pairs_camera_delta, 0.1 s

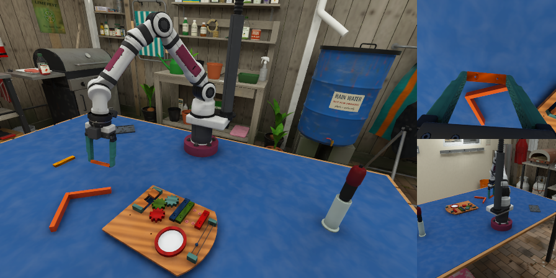R -376 75 675, -18 91 37, 97 22 -6, 69. Camera 485, 7 -89 -46

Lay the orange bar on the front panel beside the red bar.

position x=+50 y=+13 z=-22 rotation rx=-4.3 ry=+16.8 rz=+0.6 grip=-13
